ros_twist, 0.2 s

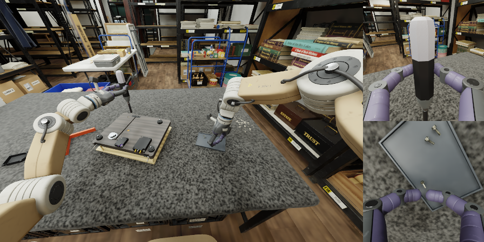R 501 -203 783, -4 9 -100, 53 -84 -10, 6, tips 0 -11 130, 0 11 131. L 716 243 1005, 90 -43 -2, -43 -90 1, 25, tips 0 21 145, 0 -20 146. Base. Head -4 39. Camera 123 -6 1255, 77 -6 -63, -8 -100 0

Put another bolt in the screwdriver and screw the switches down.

right_twist: {linear: {x: 0.000, y: 0.000, z: 0.000}, angular: {x: 0.00, y: 0.00, z: 0.00}}
right_gripper: {position: 0.006}
right_thumb: {thumb_x: 0.000, thumb_y: 0.000, thumb_z: 0.000}
right_index: {index_x: 0.000, index_y: 0.000, index_z: 0.000}
left_twist: {linear: {x: 0.000, y: 0.000, z: 0.000}, angular: {x: 0.00, y: 0.00, z: 0.00}}
left_gripper: {position: 0.010}
left_thumb: {thumb_x: 0.000, thumb_y: 0.000, thumb_z: 0.000}
left_index: {index_x: 0.000, index_y: 0.000, index_z: 0.000}
cmd_vel: {linear: {x: 0.000, y: 0.000}, angular: {z: 0.00}}
head: {pan: 0.00, tilt: 0.00}
